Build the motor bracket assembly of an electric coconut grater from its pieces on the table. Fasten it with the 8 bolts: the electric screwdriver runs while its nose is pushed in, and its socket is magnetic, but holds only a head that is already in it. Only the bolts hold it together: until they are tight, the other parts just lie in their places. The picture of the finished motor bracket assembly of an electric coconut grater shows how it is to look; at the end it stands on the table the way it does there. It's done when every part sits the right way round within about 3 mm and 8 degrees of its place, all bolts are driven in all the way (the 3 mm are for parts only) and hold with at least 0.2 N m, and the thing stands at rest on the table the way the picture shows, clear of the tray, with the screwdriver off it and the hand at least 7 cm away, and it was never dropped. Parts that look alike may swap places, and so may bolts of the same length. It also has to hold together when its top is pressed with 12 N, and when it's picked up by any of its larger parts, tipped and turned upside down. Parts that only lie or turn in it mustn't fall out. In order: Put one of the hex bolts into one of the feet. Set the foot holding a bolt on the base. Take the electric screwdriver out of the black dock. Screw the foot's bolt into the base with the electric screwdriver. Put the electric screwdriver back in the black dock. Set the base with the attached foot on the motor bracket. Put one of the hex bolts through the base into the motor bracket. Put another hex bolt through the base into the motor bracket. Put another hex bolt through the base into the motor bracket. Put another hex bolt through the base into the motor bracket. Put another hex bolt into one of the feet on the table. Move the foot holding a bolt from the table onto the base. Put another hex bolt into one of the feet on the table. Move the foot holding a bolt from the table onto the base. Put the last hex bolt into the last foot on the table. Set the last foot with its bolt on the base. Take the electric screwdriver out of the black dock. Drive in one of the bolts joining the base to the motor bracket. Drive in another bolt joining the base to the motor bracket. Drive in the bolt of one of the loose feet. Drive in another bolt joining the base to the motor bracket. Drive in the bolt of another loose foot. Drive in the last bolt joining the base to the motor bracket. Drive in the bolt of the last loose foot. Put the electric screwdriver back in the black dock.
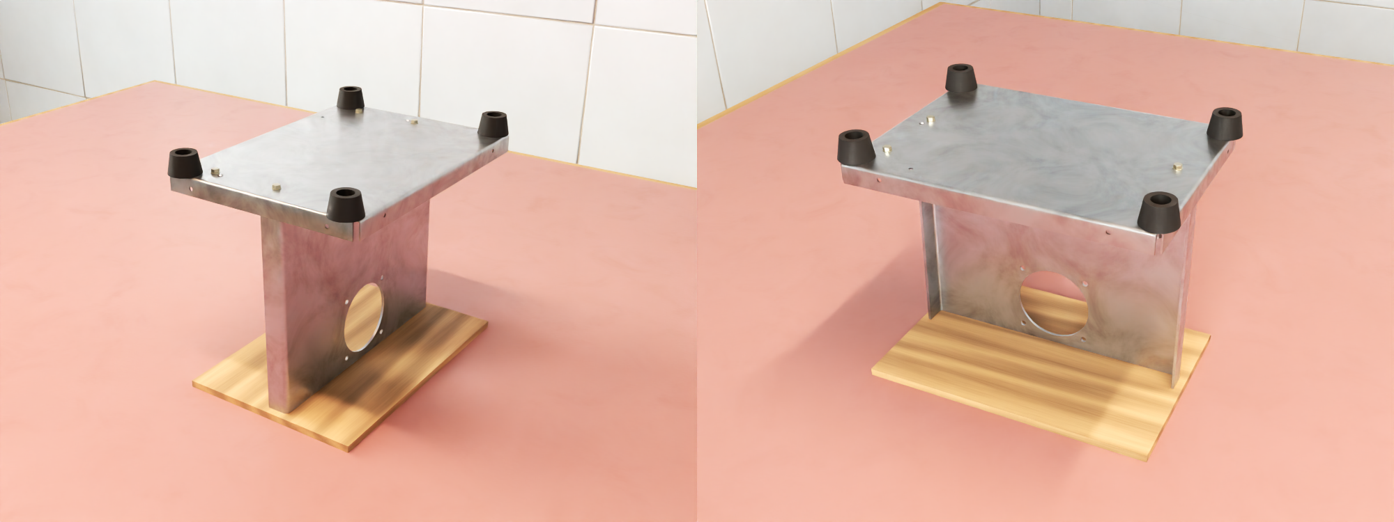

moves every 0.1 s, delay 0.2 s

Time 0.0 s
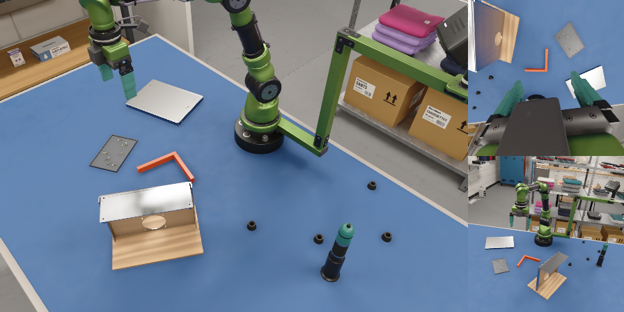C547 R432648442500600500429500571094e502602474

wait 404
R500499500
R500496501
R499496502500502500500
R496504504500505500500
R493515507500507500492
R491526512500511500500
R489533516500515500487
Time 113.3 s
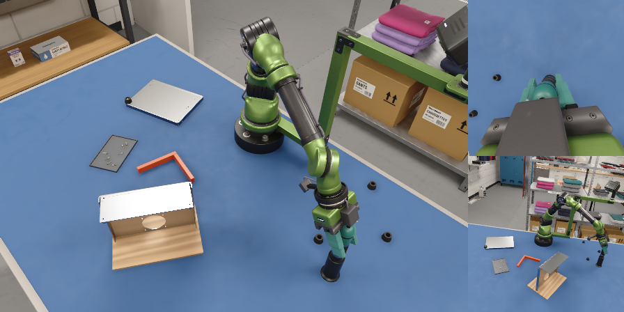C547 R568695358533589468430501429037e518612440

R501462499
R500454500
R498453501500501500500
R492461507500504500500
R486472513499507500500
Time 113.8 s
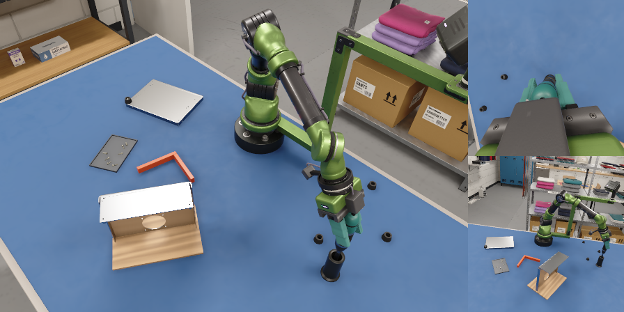C547 R568679359533589468429501429037e519608447

R477485521500511500500
R471494528500515500500
R465498533500518500500
R462499535500519500500
R461500536501519500500
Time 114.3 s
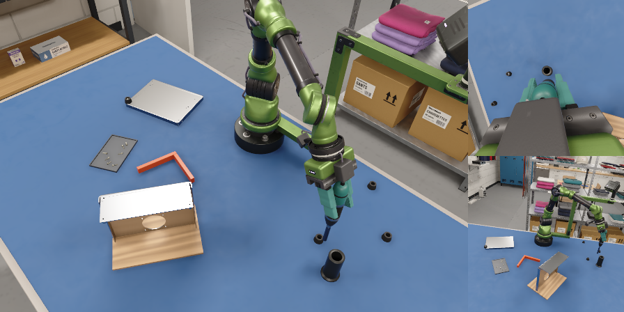C547 R555669371525588461415500447037e522600467

R461500537501519500500
R460500537501519501500
R459501537500519501500
R458501537500519500500
R458501538501519500500
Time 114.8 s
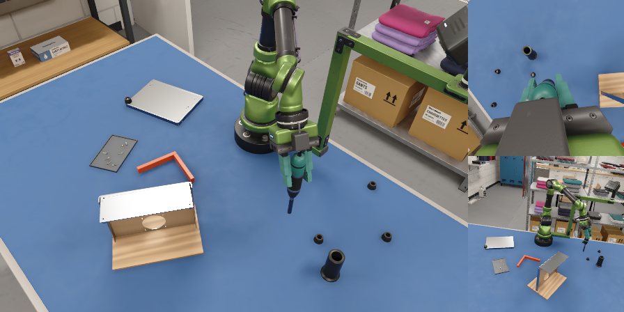C547 R536669388511589455403500476037e533598491

R458500538501519500500
R459499538501519500500
R459499538500519500500e525511520
R459500538500520501500
R459500537501520501500
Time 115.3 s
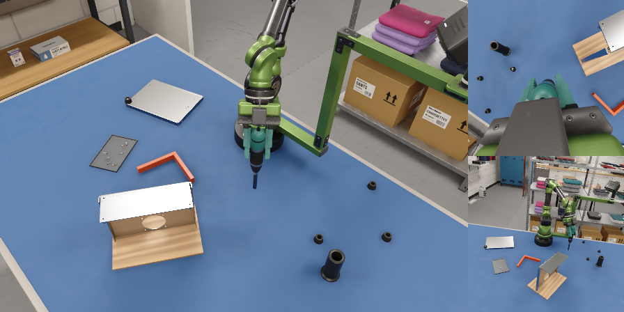C547 R514669408496589454401501511037e545603506

R459499537501519500500
R459499539501519500500
R460500541501519500500
R460500542500519500500
R460500543500519500500
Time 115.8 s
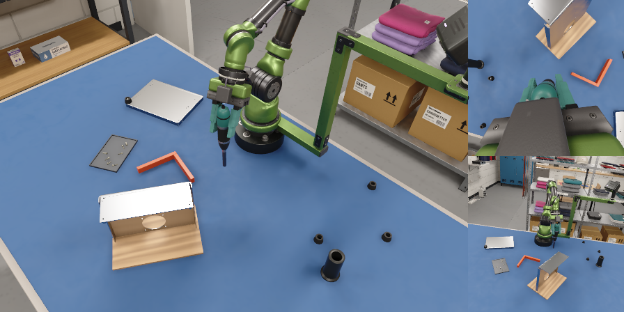C547 R492669428480589459411501545037e555608510

R460500543501520501500
R461499542501520501500
R461500541501519500500
R460501541501519500500
R459502542501519500500
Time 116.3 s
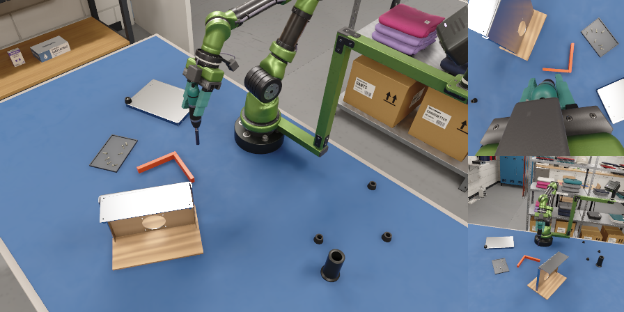C547 R469670452466589469434501575037e558607505

R459502543501519500500
R459502543501519501500
R460503543501519501500
R461505543500519500500
R462506543500519500500
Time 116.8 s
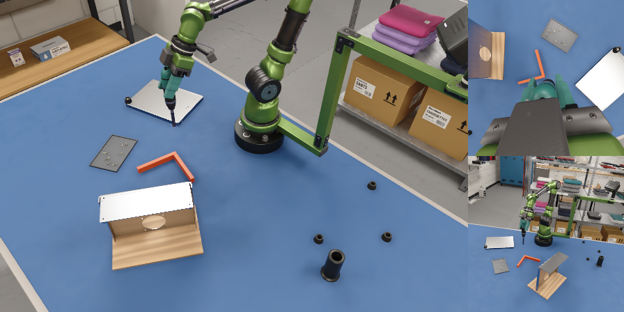C547 R450671471458589481461501592037e547602495

R463506543501519500500
R464506544501519501500
R464507544501519501500
R463508543501518500500
R463509543501518500500
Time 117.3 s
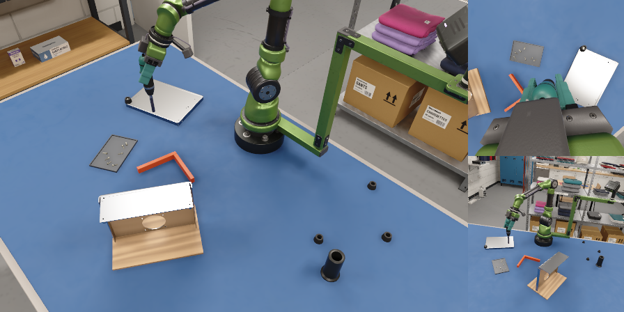C547 R431675494454589496494501600037e528598489

R463509542501518500500
R464509542501518500500
R465509541501517501500
R470507536501515501500
R476506529501512500500
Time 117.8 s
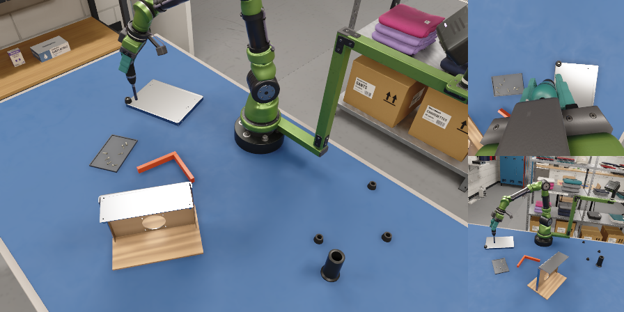C547 R412680516456589512527501596037e503601485

R485507518501507500500
R493509509
R497506503500501500500
hold
hold
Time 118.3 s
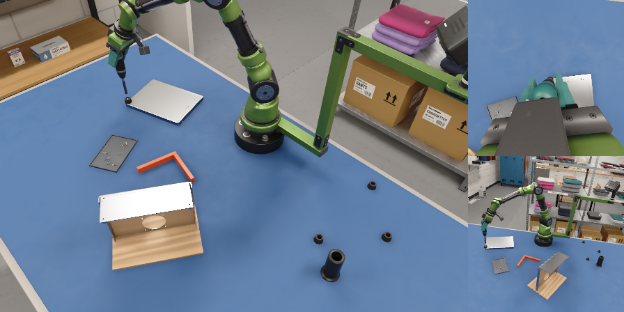C547 R403685526458589519541501591037e493605485

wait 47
R500500500
R500502500
R500504500
R500505500
R500506500
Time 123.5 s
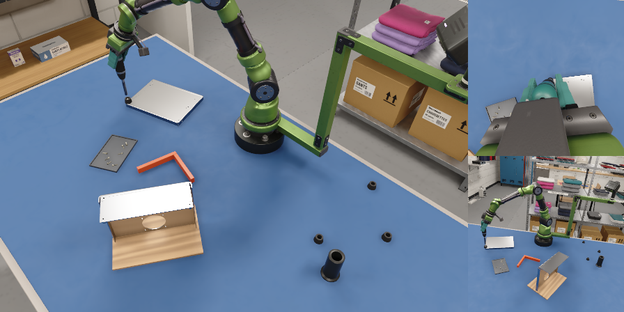C547 R403686526458589519542501591037e492605485

R501506500
R501506500
hold
hold
hold
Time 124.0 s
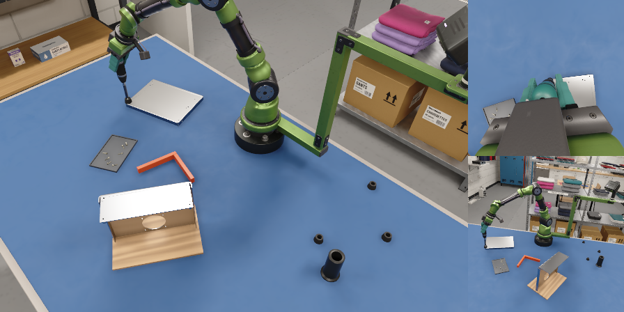C547 R403689527458589519542501591037e491605485

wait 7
R500500500
hold
hold
R500502500
R500504500500501500500
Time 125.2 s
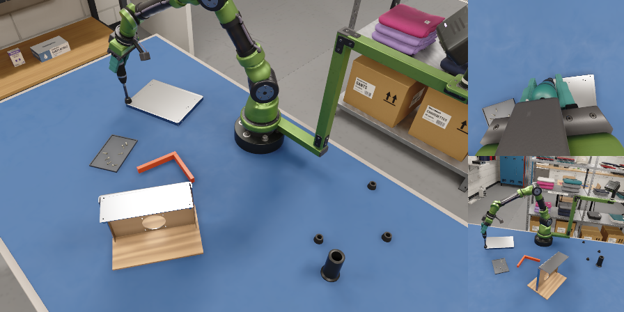C547 R403689527458589519542501591037e491605485

R500503500500503500500
R501501500500506500500
R501501501500511501500
R501501501500516500500
R501501501500518500500
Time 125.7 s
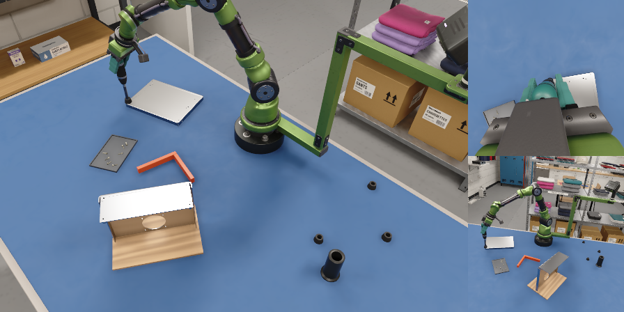C547 R403690527459589522550501587037e490606483

R502500502500518500500
R502500502500518499500
R502500502501518499500
R502500501501518499500
R502500502500518499500
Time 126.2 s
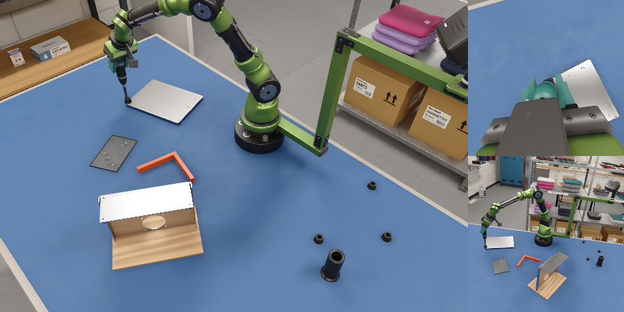C547 R404690527470589535578501563037e486609475

R502501502500518499500
R502501501501517500500
R502501501501517500500
R502501501500518500500
R502500501500518499500
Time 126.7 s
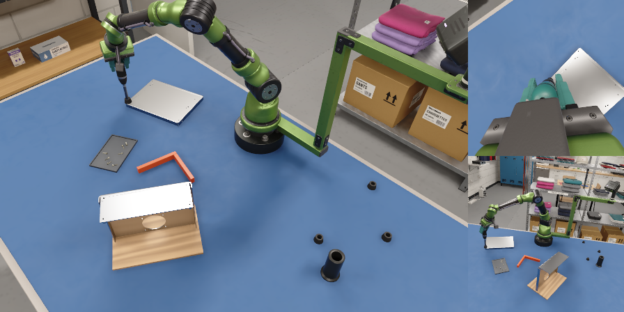C547 R405690528483589543594501534037e480614468

R502500501501516499500
R502500501501511499500
R502500501501507500500
hold
hold
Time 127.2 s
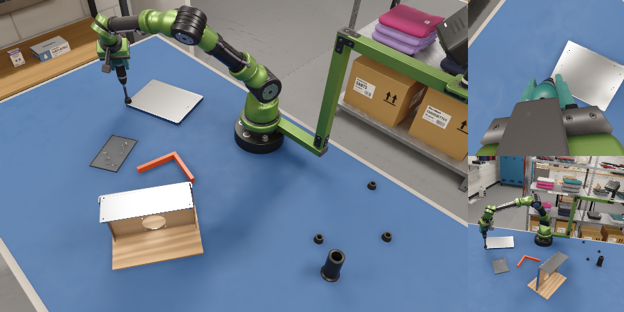C547 R406690528493589545599501513037e476619465

hold
R500501500500500499500
hold
hold
hold
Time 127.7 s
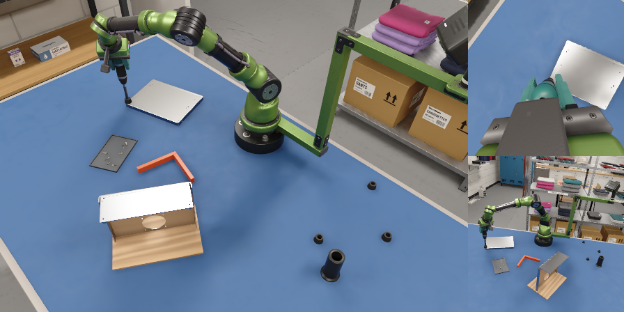C547 R406690528493589545599501513037e475619465

R500499500
R499498500
R499495500
R499492500
R500489500
R500489500
